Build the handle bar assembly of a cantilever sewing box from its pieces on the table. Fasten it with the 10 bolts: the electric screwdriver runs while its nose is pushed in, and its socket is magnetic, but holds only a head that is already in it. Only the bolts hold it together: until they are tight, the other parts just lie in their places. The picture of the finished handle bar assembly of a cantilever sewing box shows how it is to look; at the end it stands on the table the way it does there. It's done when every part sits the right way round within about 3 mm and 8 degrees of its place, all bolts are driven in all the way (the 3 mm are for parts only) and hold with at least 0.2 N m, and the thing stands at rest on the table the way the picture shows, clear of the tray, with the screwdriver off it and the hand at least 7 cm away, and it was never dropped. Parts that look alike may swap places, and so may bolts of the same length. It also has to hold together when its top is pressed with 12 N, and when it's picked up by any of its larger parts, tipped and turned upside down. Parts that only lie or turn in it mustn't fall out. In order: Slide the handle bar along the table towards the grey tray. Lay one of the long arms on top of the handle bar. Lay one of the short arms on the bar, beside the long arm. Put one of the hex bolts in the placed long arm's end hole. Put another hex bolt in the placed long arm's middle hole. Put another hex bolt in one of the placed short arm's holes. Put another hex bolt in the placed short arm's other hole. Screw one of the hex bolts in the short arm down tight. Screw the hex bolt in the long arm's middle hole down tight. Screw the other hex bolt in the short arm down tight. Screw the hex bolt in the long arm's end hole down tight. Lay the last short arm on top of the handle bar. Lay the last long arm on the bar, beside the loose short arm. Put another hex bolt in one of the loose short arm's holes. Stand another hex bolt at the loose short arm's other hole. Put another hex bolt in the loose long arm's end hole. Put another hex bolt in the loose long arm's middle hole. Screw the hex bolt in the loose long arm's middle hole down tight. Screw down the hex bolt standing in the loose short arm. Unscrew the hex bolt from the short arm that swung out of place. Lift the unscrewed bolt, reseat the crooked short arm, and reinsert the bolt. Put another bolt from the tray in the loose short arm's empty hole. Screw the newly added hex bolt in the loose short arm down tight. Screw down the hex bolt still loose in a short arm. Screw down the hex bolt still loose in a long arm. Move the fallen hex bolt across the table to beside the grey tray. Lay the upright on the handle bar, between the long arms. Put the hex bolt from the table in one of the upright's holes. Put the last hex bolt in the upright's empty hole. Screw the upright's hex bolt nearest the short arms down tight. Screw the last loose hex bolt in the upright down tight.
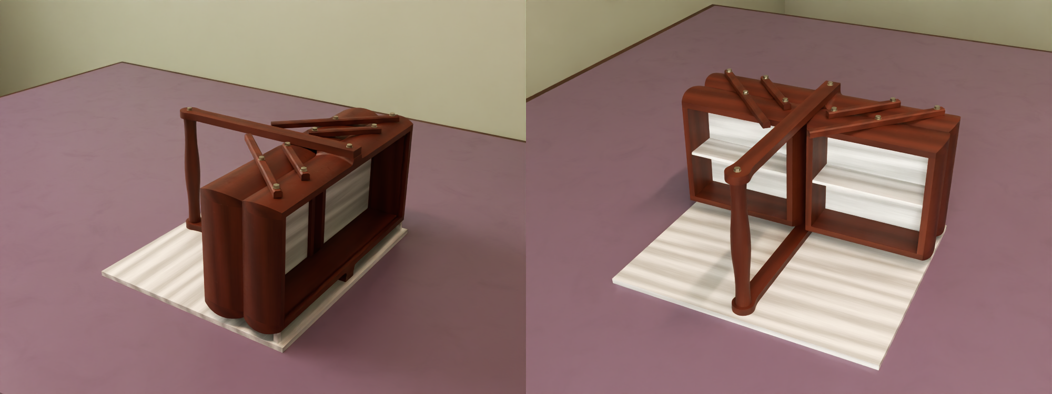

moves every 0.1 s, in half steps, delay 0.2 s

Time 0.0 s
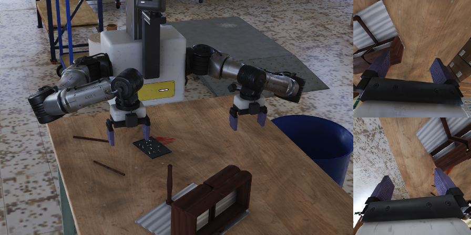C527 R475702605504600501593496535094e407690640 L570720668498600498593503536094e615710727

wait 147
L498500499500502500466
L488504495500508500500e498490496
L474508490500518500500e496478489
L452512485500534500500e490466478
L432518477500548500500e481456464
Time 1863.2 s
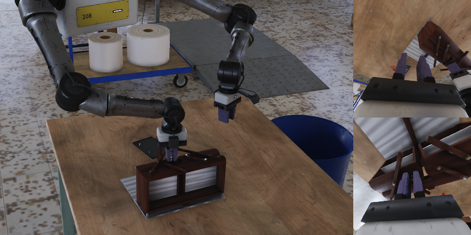C527 R506748654504600499599496487010e426681643 L551722683500600503440503420026e567656761

R500502500500620500500
R500500500500604500500
R502500501498558499500
R502500501497518500500
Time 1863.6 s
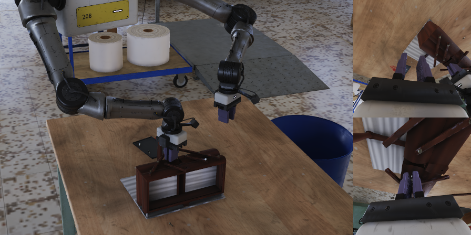C527 R504748653502600497560496420006e424687649 L551722684500600504440503420026e567656761

R502500501500502500500
hold
hold
hold
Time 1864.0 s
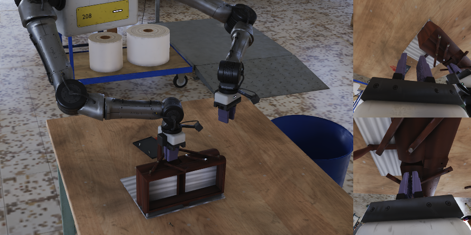C527 R504748653502600497558496418006e424688650 L551722683500600503440503420026e567656761

hold
hold
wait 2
R503500500500478500500
R503500500500430500500e507478477
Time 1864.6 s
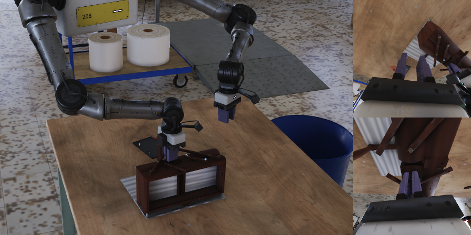C527 R504748653502600497559496420006e424688650 L551722683500600503440503420026e567656761

R502500501500394500500
R502500501501382498500
R502500501501380498500e508470473
R500500503500380500500
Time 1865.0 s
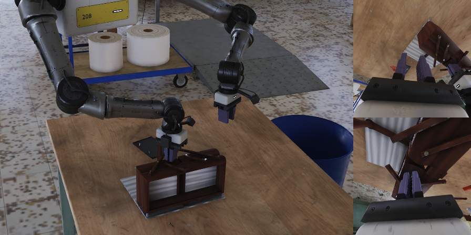C527 R506748653504600498596496473006e425683645 L551722683500600503440503420026e567656761

R500500503500382500500
R499500502502382501500e513470479
R499500502502380501500
R499500502500380500500
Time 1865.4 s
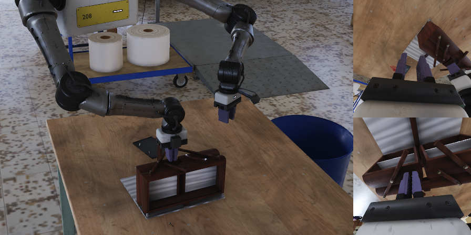C527 R506748655504600502574496567006e428677640 L551722683500600503440503420026e567656761

R499500502500382500500
R497498500500382500500e513470485
R497498500499382502500
R497498500499380502500
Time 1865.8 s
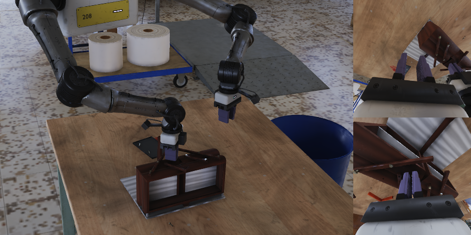C527 R506748657502600504506496600006e430671637 L551722684500600503440503420026e567656761

R497498500499380502500
R498498499500382500500e515472489
R498498499500382500500
R498498499499382502500
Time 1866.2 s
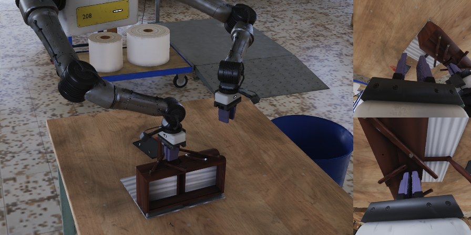C527 R504748657498600503419496558006e433666635 L551722684500600504440503420026e567656761

R498498499499380502500
R498498499500380500500e514476496
R501500498500380500500
R501500498500380500500
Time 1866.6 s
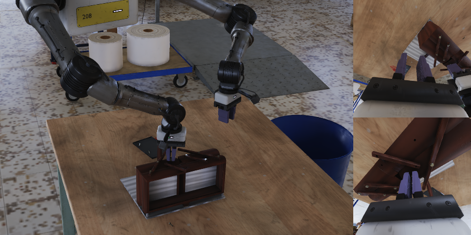C527 R502748656496600500404497472006e436661634 L551722684500600503440503420026e567656761

R501500498498380499500
R501500498498382499500e512482495
R503500500500382500500
R503500500500382500500
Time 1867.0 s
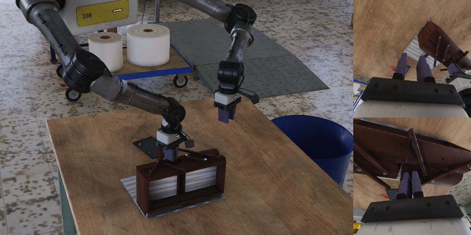C527 R503748654498600497462496408006e438657633 L551722684500600503440503420026e567656761

R503500500501404498500
R503500500501450498500e504490501
hold
R502498501
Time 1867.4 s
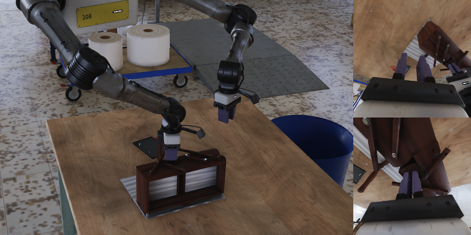C527 R503748653500600496516496401006e440655633 L551722684500600503440503420026e567656761

R502498501500500500500
R502496501
hold
R503494503
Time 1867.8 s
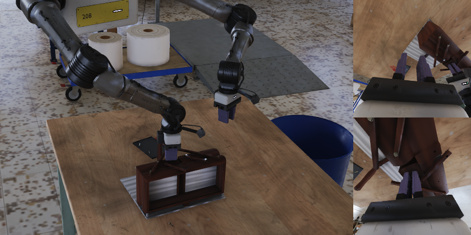C527 R503748653500600496516496401006e440655633 L551722684500600504440503420026e567656761

hold
R504494501
hold
hold
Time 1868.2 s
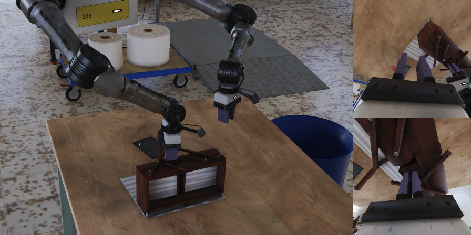C527 R503748654500600496516496401006e440655634 L551722684500600503440503420026e567656761

hold
hold
hold
hold
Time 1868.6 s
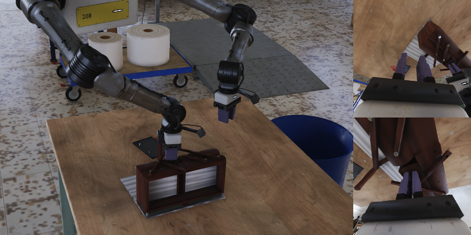C527 R503748654500600496516496401006e440655634 L551722684500600503440503420026e567656761

R503496500
R503498500
hold
R503500500
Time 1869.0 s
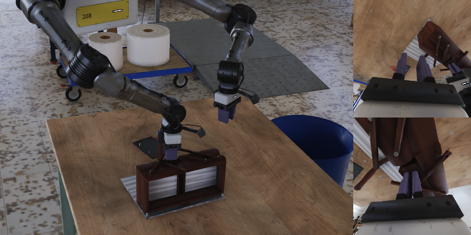C527 R503748653499600496516496401006e440655634 L551722684500600503440503420026e567656761

hold
R503500500500500497515
R503500500500500497506
hold
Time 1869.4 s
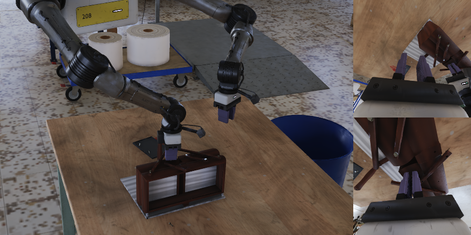C527 R503748653500600496516496401006e440655634 L551722684500600503440503420026e567656761

hold
hold
hold
R498502499500502500500
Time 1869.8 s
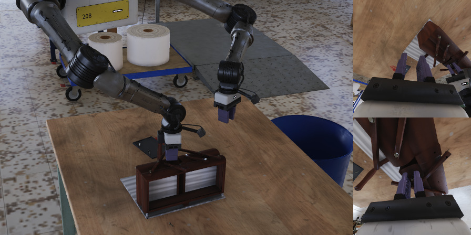C527 R504748654501600496516496401012e440655634 L551722684500600503440503420026e567656761

R498502499500536500500
R500500500500584500500
R500500500500612500500e493512499
R499500502500618500500
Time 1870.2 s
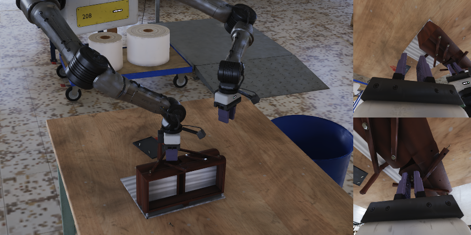C527 R503748654500600496486496401012e439656634 L551722684500600503440503420026e567656761

R500500500500618500500
R498500499500620500500e490516502
R498500499500620500500
R499500502500620500500
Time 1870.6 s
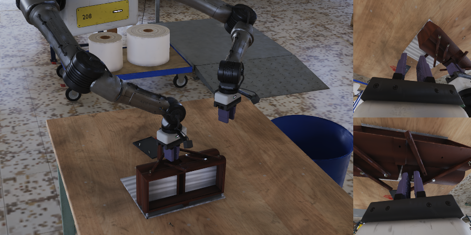C527 R503748655497600498414496448012e437659634 L551722684500600503440503420026e567656761

R499500502500620500500e489518504
R500500500500618500500
R501500498500618500500
R500502500500620500500e489520506
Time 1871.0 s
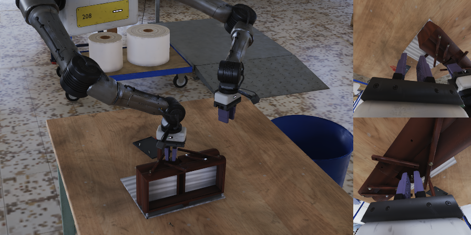C527 R503748657497600502411496545012e434663634 L551722684500600503440503420026e567656761

R500500500500620500500
R501500498500620500500
R500500500500618500500e488522508
R499500502500618500500
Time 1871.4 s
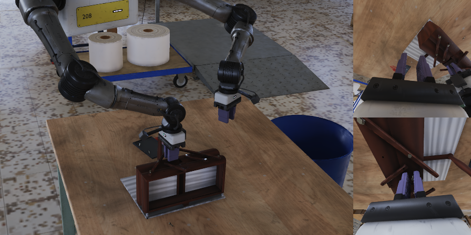C527 R505748657500600504480496598012e432668636 L551722684500600503440503420026e567656761

R500500500500620500500
R500502500500620500500e488526514
R499502502500618500500
R500500500500620500500
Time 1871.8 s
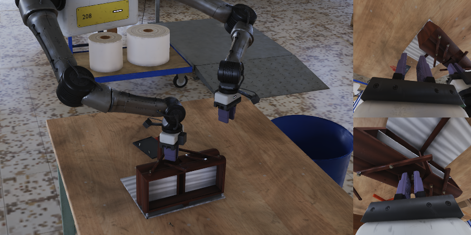C527 R506748656503600503564496577012e429674639 L551722684500600503440503420026e567656761

R500500500500620500500e488526516
R500500500500618500500
R500500500498618499500
R500500503500620500488e490526523
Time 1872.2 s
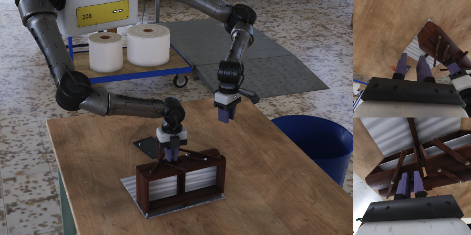C527 R506748654504600500600496499012e426680642 L551722684500600503440503420026e567656761

R500500503500620500500
R501500498499616502500
R498500499500584500500
R501500498498536499500
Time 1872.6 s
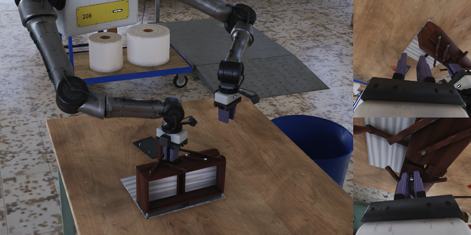C527 R505748653502600497564497423006e424686648 L551722684500600504440503420026e567656761

hold
hold
hold
R501500498500500500500
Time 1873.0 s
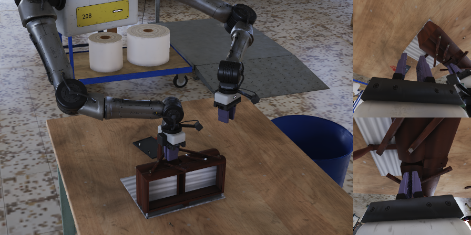C527 R504748653502600497558496418006e424687650 L551722684500600504440503420026e567656761

hold
hold
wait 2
R501500498498494499500
R501500498498454499500e505486483
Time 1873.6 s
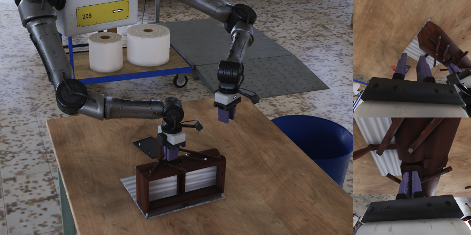C527 R504748653502600497557496418006e424687650 L551722684500600504440503420026e567656761

R501500498500408500500
R501500498500386500500
R501500498500382500500e511468472
R501500498500380500500
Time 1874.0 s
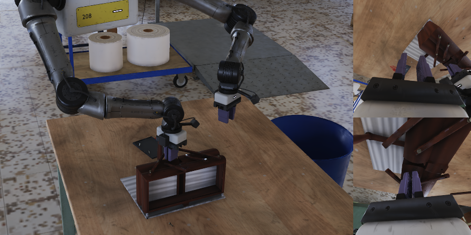C527 R505748654504600498592496461006e425683645 L551722684500600503440503420026e567656761

R500500497500380500500
R498500499500380500500e511470478
R500500500500380500500
R498500499500380500500
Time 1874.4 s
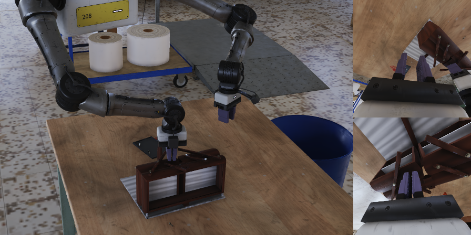C527 R506748655504600502587495548006e427677640 L551722684500600504440503420026e567656761

R498500499500382500500e513472485
R498500499499382502500
R498500499497382500500
R498500499498380499500e513474488
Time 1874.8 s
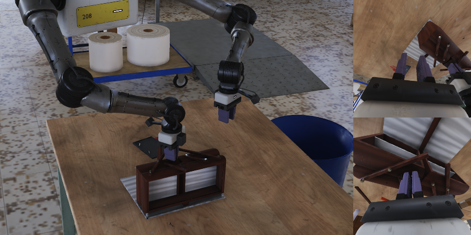C527 R506748657501600504517495598006e430671637 L551722684500600503440503420026e567656761

R498502499500380500500
R500500497499380502500
R500500497499382502500
R500500497498382499500e514476493
